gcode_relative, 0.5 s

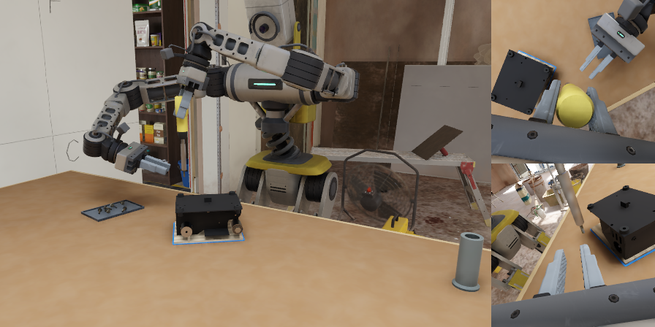R 397 -169 129, -38 87 -32, 92 36 -12, 20. L 395 -108 289, 26 -22 -94, -65 -76 0, 34. Base. Camera 1280 602 418, -84 -48 -23, -50 87 0

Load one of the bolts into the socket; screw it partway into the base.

T1 G91 G1 X7.5 Y-62.2 Z-18.1 A-37.0 B1.0 C-5.8 S20.5
T2 G91 G1 X50.5 Y91.6 Z-5.6 A0.0 B0.0 C0.0 S24.2
